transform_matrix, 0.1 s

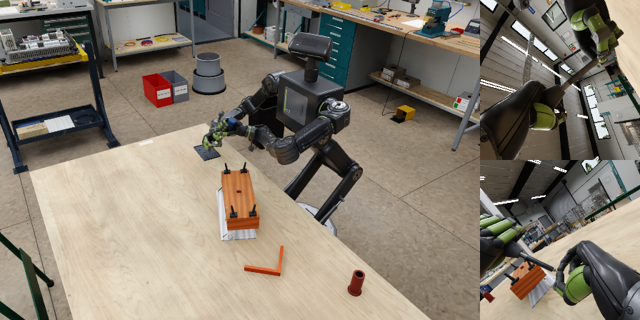R 436 -158 118, 6 98 -17, 97 -2 23, 0, tips 18 40 106, 19 52 107, 6 45 64, -10 43 56, -22 42 51. L 465 -104 240, 99 8 7, -5 96 -29, 0, tips 15 -43 124, 17 -53 123, 6 -42 80, -10 -38 76, -22 -36 74. Base. Camera 1193 1204 1103, -45 -69 -56, -84 54 2
right matrix: -0.223 0.973 0.059 0.436 0.183 -0.017 0.983 -0.158 0.958 0.230 -0.174 0.118; gripper: 0.000; thumb: 0.018 0.040 0.106; index: 0.019 0.052 0.107; middle: 0.006 0.045 0.064; ring: -0.010 0.043 0.056; little: -0.022 0.042 0.051
left matrix: 0.087 -0.053 0.995 0.465 -0.283 0.956 0.076 -0.104 -0.955 -0.288 0.068 0.240; gripper: 0.000; thumb: 0.015 -0.043 0.124; index: 0.017 -0.053 0.123; middle: 0.006 -0.042 0.080; ring: -0.010 -0.038 0.076; little: -0.022 -0.036 0.074
base: 0.000 0.000 0.000

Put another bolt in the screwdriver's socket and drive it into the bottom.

right matrix: -0.223 0.973 0.058 0.435 0.182 -0.017 0.983 -0.158 0.958 0.230 -0.173 0.120; thumb: 0.020 0.052 0.099; index: 0.022 0.039 0.098; middle: 0.006 0.045 0.063; ring: -0.011 0.043 0.056; little: -0.021 0.041 0.052
left matrix: 0.081 -0.055 0.995 0.465 -0.284 0.956 0.076 -0.104 -0.956 -0.288 0.062 0.240; thumb: 0.017 -0.056 0.119; index: 0.019 -0.041 0.118; middle: 0.006 -0.043 0.074; ring: -0.010 -0.041 0.066; little: -0.021 -0.039 0.060
